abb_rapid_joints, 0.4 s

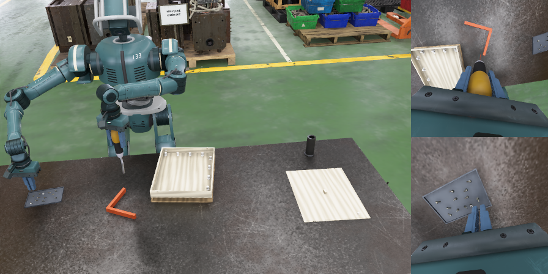R joints 58 59 -71 78 -104 79 23, 486 -413 46, -1 0 -100, -8 -100 0, 6. L joints 92 4 -79 61 -94 101 32, 539 -4 270, 0 0 -100, -42 -91 0, 36. Torso joints 393. Base. Camera 1708 281 1035, -84 4 -55, 7 100 -4
T_ROB_R: MoveAbsJ [58.2,58.8,-71.2,78.0,-103.8,78.7,22.5], vmax, fine, tool0;
T_ROB_R: g_MoveTo 5.8;
T_ROB_L: MoveAbsJ [92.1,4.0,-79.0,60.8,-93.8,100.8,31.9], vmax, fine, tool0;
T_ROB_L: g_MoveTo 36.4;
Set_torso [393.1];
Set_base [0.0,0.0,0.0];

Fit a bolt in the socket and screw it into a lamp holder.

T_ROB_R: MoveAbsJ [58.0,58.7,-71.2,77.9,-103.9,78.5,22.6], vmax, fine, tool0;
T_ROB_R: g_MoveTo 7.9;
T_ROB_L: MoveAbsJ [92.1,4.1,-79.0,61.0,-93.8,100.8,32.0], vmax, fine, tool0;
T_ROB_L: g_MoveTo 0.2;
Set_base [0.0,0.1,0.0];
